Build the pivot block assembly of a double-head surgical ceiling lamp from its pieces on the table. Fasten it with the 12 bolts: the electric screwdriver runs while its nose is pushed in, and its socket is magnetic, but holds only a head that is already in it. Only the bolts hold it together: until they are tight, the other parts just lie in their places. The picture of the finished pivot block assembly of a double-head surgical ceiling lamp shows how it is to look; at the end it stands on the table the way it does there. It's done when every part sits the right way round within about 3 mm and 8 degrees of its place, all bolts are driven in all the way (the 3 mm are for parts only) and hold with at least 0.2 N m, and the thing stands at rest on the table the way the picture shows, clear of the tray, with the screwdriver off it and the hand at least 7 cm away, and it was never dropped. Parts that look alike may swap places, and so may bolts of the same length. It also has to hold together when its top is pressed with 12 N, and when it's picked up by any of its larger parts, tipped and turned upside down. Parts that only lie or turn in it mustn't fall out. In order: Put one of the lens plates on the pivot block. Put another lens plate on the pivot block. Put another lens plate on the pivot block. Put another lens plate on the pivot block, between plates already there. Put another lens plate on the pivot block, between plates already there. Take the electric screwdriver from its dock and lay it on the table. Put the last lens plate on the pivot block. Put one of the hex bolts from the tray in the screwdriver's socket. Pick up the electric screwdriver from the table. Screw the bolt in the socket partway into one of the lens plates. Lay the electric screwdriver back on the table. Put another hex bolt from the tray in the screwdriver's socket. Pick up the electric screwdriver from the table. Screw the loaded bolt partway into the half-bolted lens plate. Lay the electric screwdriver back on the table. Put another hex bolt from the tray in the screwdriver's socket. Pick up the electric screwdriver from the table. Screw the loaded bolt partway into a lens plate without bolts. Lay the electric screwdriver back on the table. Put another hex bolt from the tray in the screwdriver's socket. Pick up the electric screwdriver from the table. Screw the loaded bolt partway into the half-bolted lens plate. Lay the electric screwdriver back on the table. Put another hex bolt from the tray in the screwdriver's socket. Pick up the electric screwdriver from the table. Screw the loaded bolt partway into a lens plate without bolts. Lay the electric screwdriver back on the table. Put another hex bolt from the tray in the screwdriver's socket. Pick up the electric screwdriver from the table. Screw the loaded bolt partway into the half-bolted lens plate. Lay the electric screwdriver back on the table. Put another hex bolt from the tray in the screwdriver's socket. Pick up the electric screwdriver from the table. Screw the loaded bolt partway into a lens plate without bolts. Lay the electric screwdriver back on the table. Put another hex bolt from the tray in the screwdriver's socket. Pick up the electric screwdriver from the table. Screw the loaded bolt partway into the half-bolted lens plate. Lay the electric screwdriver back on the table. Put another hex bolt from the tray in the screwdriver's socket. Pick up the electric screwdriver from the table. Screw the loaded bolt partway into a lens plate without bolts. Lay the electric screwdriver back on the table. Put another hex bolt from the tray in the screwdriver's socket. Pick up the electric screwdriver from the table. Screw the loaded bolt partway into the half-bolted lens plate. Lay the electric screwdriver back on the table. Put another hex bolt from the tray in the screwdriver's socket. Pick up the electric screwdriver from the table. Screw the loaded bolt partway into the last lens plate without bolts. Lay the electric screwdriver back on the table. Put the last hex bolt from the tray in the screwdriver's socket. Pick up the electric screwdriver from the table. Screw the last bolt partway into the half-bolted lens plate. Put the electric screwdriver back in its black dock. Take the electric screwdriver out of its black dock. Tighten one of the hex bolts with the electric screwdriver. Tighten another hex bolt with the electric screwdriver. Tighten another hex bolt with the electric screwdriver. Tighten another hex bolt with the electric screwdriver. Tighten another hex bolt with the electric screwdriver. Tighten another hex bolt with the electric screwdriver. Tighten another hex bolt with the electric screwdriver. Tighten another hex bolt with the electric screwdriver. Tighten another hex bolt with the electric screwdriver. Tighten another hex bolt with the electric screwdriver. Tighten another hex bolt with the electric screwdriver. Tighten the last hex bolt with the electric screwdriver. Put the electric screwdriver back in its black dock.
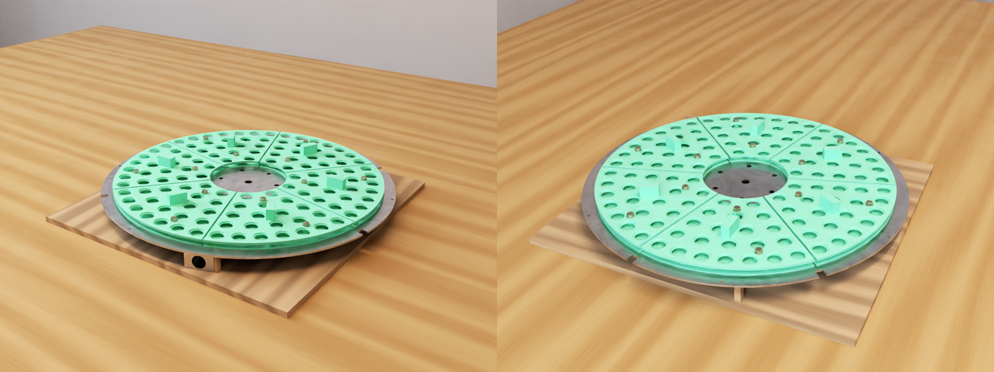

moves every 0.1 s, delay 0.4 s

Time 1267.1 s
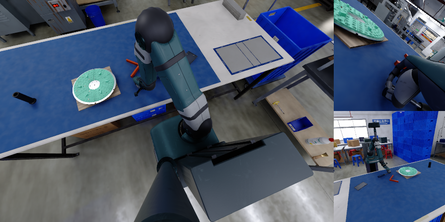C569 R446678369480597511445480581000t518541606i520553607m507545563e492547323

R500500501497500498500
R499500500
R499500499
R498500498499500500500
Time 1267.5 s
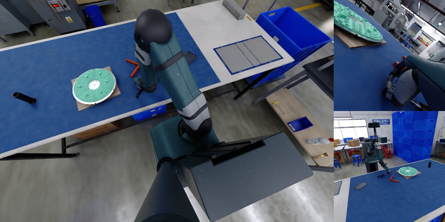C569 R446678369478597513445476580000t518541606i520553607m507545563e491549324

R497500498
R497499499
R497500499
R498500499
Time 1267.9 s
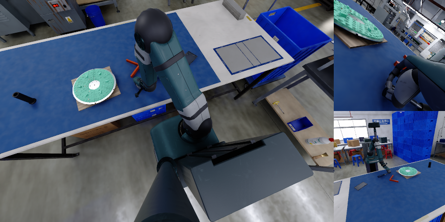C569 R446678369480597511445479581000t518541606i520553607m507545563e491548323

R499500499500500500500
hold
hold
hold
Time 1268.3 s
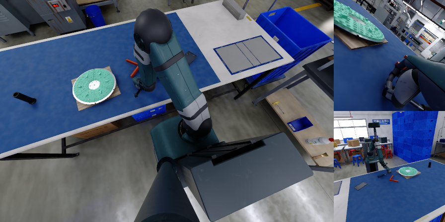C569 R445678368479597511444479581000t518541606i520553607m507545563e491548323

hold
hold
hold
hold
Rt501507496
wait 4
R503500497
R507501493
R509501494
R509501498
R505500502
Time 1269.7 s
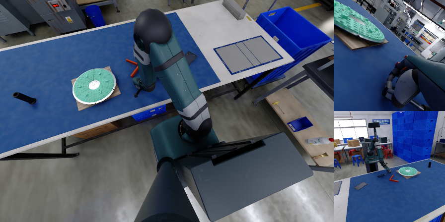C569 R445678368479597510444479581000t518541606i520553607m507545563e491548323

R501500504500500500500
R498500505
R498500504500500500500
R497499502
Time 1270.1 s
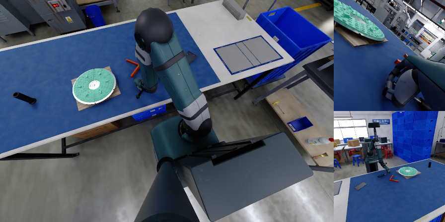C569 R448678366480597511445479581000t518541606i520553607m507545563e492548323

R496500500
R495500500
R495499503
R496499504500500500500
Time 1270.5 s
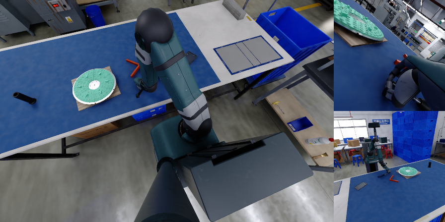C569 R447678368480597511445479581000t518541606i520553607m507545563e492548323

hold
R499500500t502507496
hold
hold
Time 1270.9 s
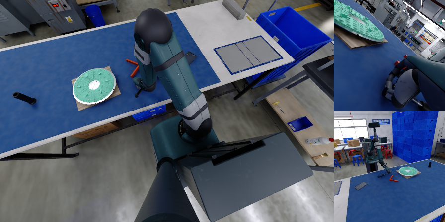C569 R445678369480597511445479581000t518541606i520553607m507545563e491548323

hold
hold
hold
hold
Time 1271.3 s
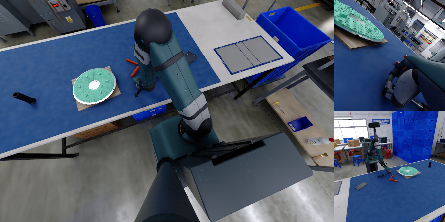C569 R445678369480597511445479581000t518541606i520553607m507545563e491548323

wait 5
R501500500501500501500
R503499501504500502500
R504499501504500502500
R503500501
R501501501501500501500
R501501501
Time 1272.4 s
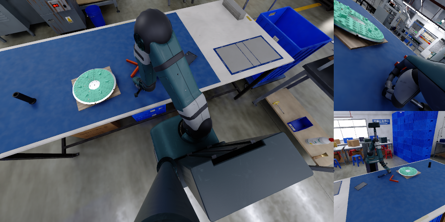C569 R445678369479597511445479581000t519541606i520553607m507545563e491549323

R501501501498500498500
R501501501494501495500
R500500501490501493500
R500499501487502491500
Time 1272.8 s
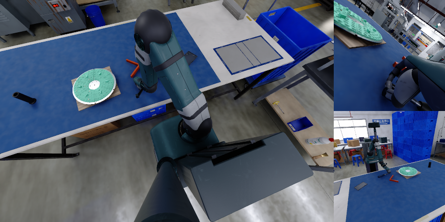C569 R446678369477596515445474580000t519541606i520553607m507545563e491549324

R499499501486502490500t500507496
R500500501486502490500
R500499501486502490500
R499499501487502490500
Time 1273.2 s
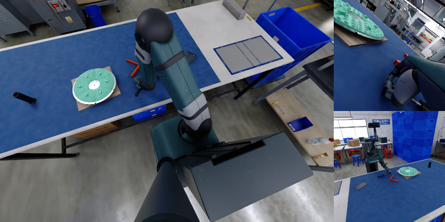C569 R446678369483598508445484582000t519541606i520553607m507545563e492548323

R499499502489501491500
R500500501492501494500
R501500501496501497500
R501500501500500500500
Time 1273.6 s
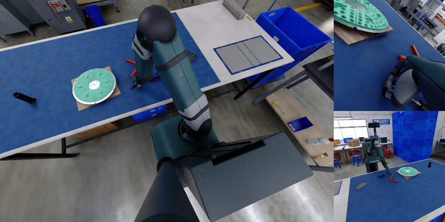C569 R447678369497599488447509584000t519541606i520553607m507545563e493546322

R501499501502499501500
R500499500502500502500
R500500500502500502500
R499500499
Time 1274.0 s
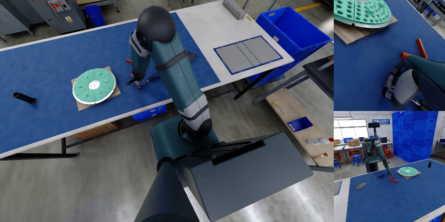C569 R447678369505597476450523583000t519541606i520553607m507545563e493547322

R498500499
R497500498
R497500498
R497499498
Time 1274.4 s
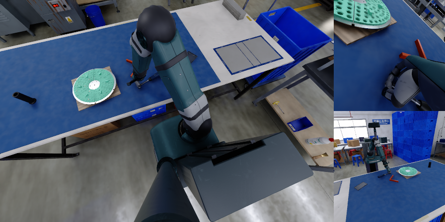C569 R447678369503598479449520584000t519541606i520553607m507545563e493546322

R498499499500500500500
hold
hold
hold
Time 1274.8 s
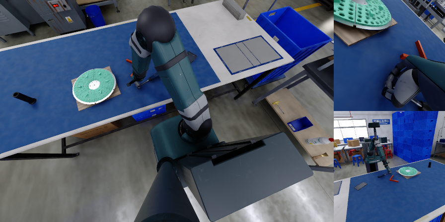C569 R446678368503598479448520583000t519541606i520553607m507545563e493546322

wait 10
Rt500507496
hold
hold
R503500502498500498500
R506499504497501496500i501495498
R505499504497501497500
